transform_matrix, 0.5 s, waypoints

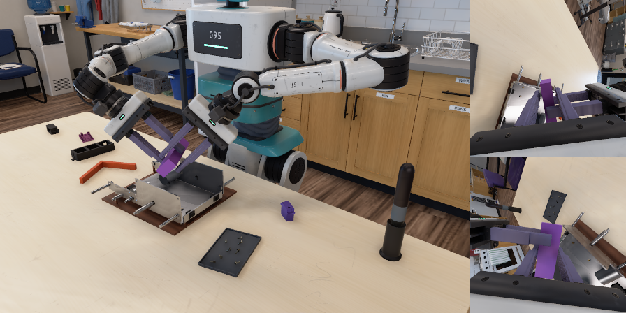R 444 126 179, -42 57 -71, 40 -58 -71, 46. L 467 154 182, 41 -57 -71, 41 -58 70, 41. Base. Camera 990 831 577, -67 -61 -42, -67 75 -1
right matrix: 0.815 0.402 -0.417 0.444 0.579 -0.582 0.571 0.126 -0.013 -0.707 -0.707 0.179; gripper: 0.046
left matrix: 0.816 0.409 0.408 0.467 0.578 -0.584 -0.570 0.154 0.006 0.701 -0.713 0.182; gripper: 0.041
base: 0.000 0.000 0.000

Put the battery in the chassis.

right matrix: 0.764 0.516 -0.388 0.441 0.643 -0.560 0.522 0.123 0.052 -0.648 -0.760 0.176; gripper: 0.035
left matrix: 0.816 0.409 0.408 0.440 0.578 -0.583 -0.571 0.221 0.004 0.702 -0.712 0.225
